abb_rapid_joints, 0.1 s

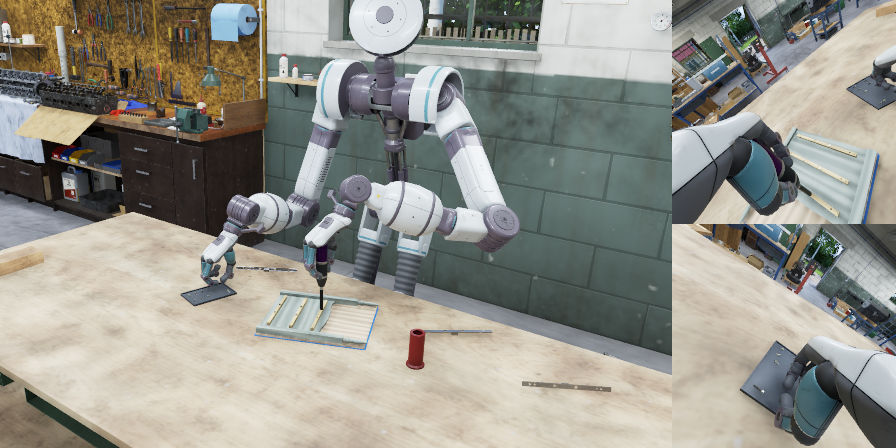R joints 22 13 -8 106 -1 -77 24, 660 -238 778, 0 0 -100, 97 -22 0, 0, tips 24 44 133, 27 73 135, 9 54 92. L joints 44 40 -41 120 30 -81 39, 622 135 914, -4 0 -100, -98 21 3, 23, tips 23 -30 152, 33 -73 154, 8 -74 154. Torso joints 527. Base. Camera 1916 1054 1608, -78 -53 -33, -57 82 3
T_ROB_R: MoveAbsJ [22.3,13.0,-8.5,106.4,-0.7,-76.6,24.3], vmax, fine, tool0;
T_ROB_R: g_MoveTo 0.0;
T_ROB_R: Set_thumb [23.9,43.9,133.4];
T_ROB_R: Set_index [26.8,72.9,135.5];
T_ROB_R: Set_middle [8.9,54.4,92.3];
T_ROB_L: MoveAbsJ [44.2,40.0,-40.7,119.7,29.5,-81.3,38.7], vmax, fine, tool0;
T_ROB_L: g_MoveTo 23.1;
T_ROB_L: Set_thumb [22.9,-30.1,152.4];
T_ROB_L: Set_index [33.4,-73.3,153.9];
T_ROB_L: Set_middle [7.7,-73.9,154.1];
Set_torso [527.0];
Set_base [0.0,0.0,0.0];

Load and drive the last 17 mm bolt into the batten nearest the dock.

T_ROB_R: MoveAbsJ [22.4,13.0,-8.5,106.4,-0.7,-76.7,24.3], vmax, fine, tool0;
T_ROB_R: g_MoveTo 0.3;
T_ROB_R: Set_thumb [23.9,43.7,133.8];
T_ROB_R: Set_index [26.8,73.1,135.5];
T_ROB_R: Set_middle [8.9,54.5,92.4];
T_ROB_L: MoveAbsJ [36.9,31.6,-29.5,119.7,25.2,-86.4,29.0], vmax, fine, tool0;
T_ROB_L: g_MoveTo 8.2;
T_ROB_L: Set_thumb [22.5,-67.1,139.5];
T_ROB_L: Set_index [31.1,-59.6,149.0];
T_ROB_L: Set_middle [7.8,-54.6,144.3];
Set_base [0.0,0.1,0.0];
